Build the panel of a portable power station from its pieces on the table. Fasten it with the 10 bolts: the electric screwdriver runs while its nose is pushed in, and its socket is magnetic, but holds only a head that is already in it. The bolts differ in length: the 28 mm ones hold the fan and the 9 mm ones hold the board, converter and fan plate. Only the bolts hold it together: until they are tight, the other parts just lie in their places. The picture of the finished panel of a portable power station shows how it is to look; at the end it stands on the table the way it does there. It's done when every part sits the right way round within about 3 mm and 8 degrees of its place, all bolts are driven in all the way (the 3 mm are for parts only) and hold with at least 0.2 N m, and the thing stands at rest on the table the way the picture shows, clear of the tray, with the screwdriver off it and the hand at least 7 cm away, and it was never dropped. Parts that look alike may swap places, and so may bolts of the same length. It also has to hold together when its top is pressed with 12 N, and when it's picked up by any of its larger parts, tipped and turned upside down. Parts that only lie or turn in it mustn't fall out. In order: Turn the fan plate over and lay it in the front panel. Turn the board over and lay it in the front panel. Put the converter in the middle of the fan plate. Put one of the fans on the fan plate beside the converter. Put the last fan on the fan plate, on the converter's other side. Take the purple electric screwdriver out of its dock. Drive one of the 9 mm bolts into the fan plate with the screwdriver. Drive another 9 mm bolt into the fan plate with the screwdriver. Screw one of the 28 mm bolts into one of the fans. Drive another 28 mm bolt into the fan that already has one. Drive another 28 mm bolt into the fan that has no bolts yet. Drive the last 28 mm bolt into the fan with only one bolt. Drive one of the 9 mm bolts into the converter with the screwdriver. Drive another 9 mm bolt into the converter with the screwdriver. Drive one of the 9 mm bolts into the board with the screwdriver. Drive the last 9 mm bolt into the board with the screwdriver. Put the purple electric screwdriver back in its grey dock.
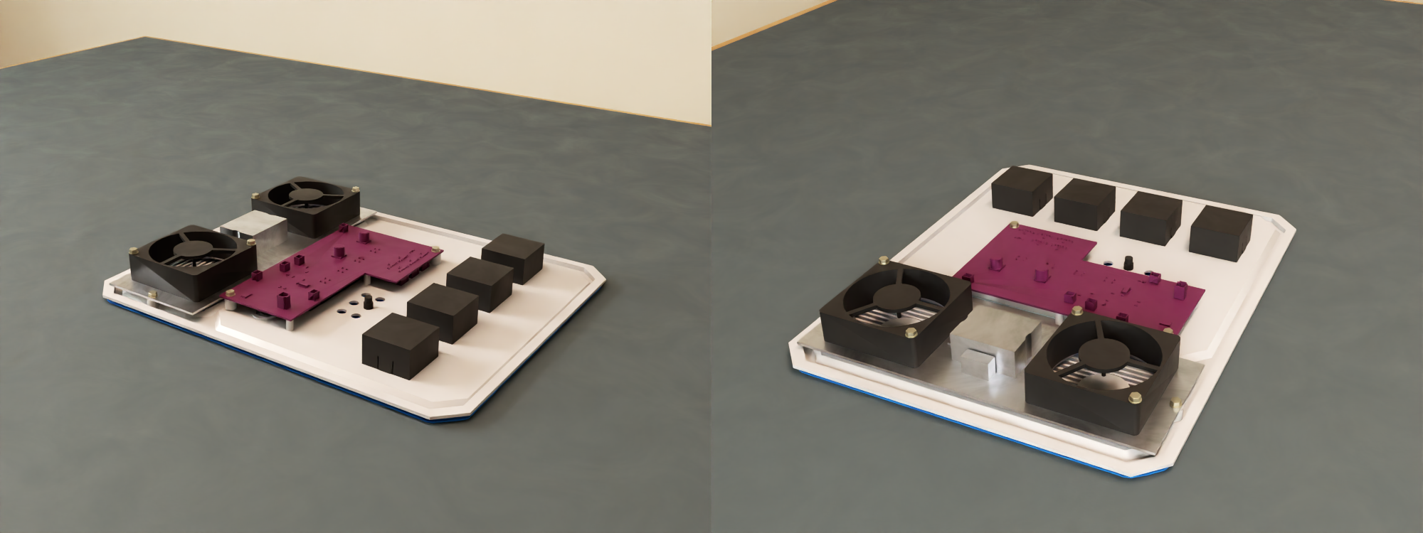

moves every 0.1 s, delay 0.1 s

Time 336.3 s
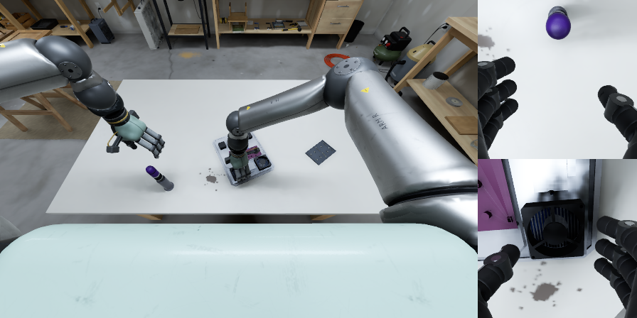C561 R501670332500600500540500408074t500453645i523545647m500545647r477545646e561553321 L418622329500600500402500519080t500550645i523452647m500452647r477452647e368537279 E500560

R501491500
hold
hold
hold
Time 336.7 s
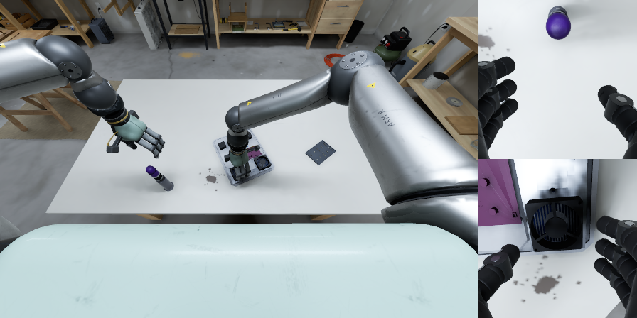C561 R501668332500600500540500408074t500453645i523545647m500545647r477545646e561552321 L418622329500600500402500519080t500550645i523452647m500452647r477452647e368537279 E500560

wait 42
Lt500499500
R501496499 L501499498500502500500t500496500i500503500m500503500r500503500
R501491499 L501499497500505500500t500495500i500504500m500505500r500505500
R507484498500504501500 L500499496501510500500i500504500m500504500r500504500e501492499
R516478497500509501500 L498500495501517500500i500501500m500501500r500501500e501486497
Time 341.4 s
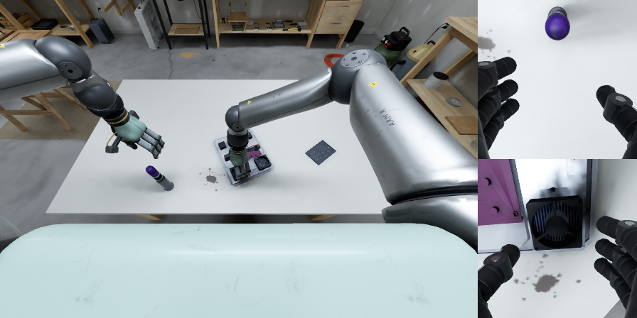C561 R501665332500600500540500408074t500453645i523545647m500545647r477545646e563550321 L418623329500600500403500524073t500547645i523455647m500456647r477456647e368536278 E500560

R528475497500516500500 L498499493500524500500t500494500i500502500m500502500r500502500e501485495
R540477495500523500500 L497500490500530500500t500490500i500504500m500504500r500504500e500489494
R547479495500527500500 L496499490500533500500t500490499i500506500m500506500r500506500
R548479496500529500500 L496500490500533500500t500503500i500500499m500499500r500499500
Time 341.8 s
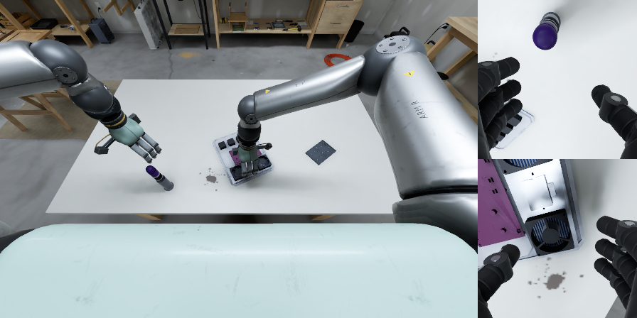C561 R515655330499600500513501401074t500453645i523545647m500545647r477545646e581544319 L416623326500600500420500560064t500540645i523458647m500458647r477458647e367532275 E500560

R548479497499529499500e546488485 L495502489500534500500i500498500
R547480499499528499500 L496501489500534500500t500507500i500497500m500497500r500497500e496502492
R548479497499528500500 L496500490500534500500
R547477496500528500500 L496499490501533500500
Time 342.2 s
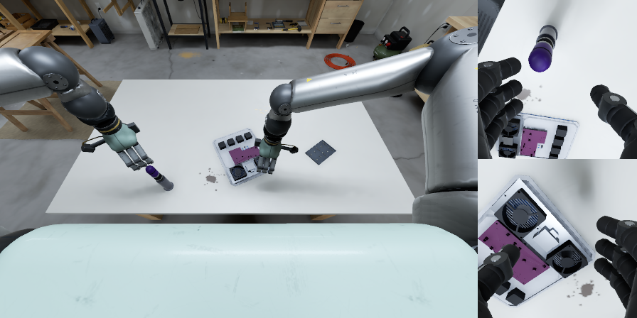C561 R536646329500600500469500405074t500453645i523545647m500545647r477545646e602539310 L413623322500600500460501592068t500543645i523458647m500457647r477457647e364533271 E500560

R548478496500528499500 L497503490501529501500
R548478497500528500500e538490471 L497507493500523501500
R547479498499528500500 L499510496500514500500
R546480498499528500500 L500510498500506500500
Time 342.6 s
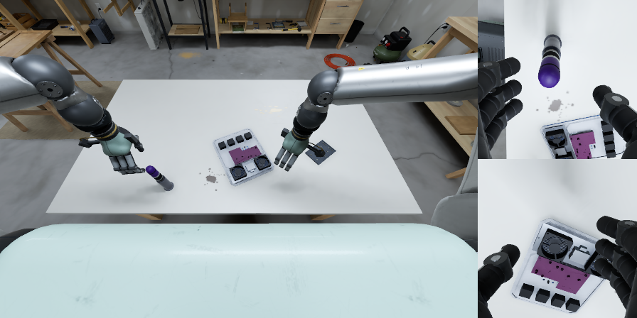C561 R556637328499600501432500427074t500453645i523545647m500545647r477545646e619536297 L411627319500600500499500600069t500545645i523457647m500457647r477457647e363536269 E500560

R546480498500528499500 L500508498
R546479498500528499500e525491467
R544480498500526500500e520488469
R537482497500522500500
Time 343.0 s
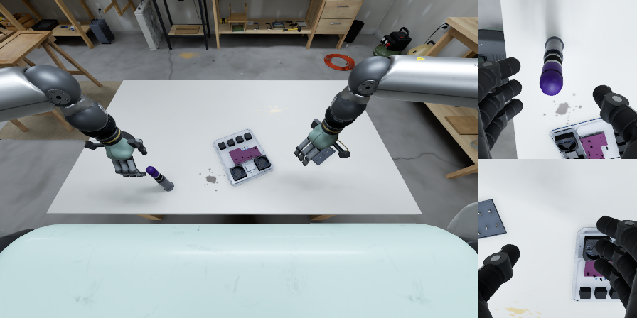C561 R576628327500600500407500462074t500453645i523545647m500545647r477545646e631532281 L411629319500600500502500600070t500545645i523457647m500457647r477457647e363536269 E500560

R528486498499516499500
R518491499499511499500
R510494500500507499500
hold
